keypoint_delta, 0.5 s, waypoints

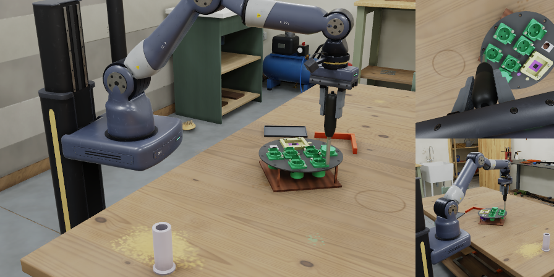R 310 431 1233, 0 100 0, -79 0 61, 31. Base. Camera 652, -1 38 93, 100 2 0

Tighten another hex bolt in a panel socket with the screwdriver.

R500507500476500519525500480 B500500500
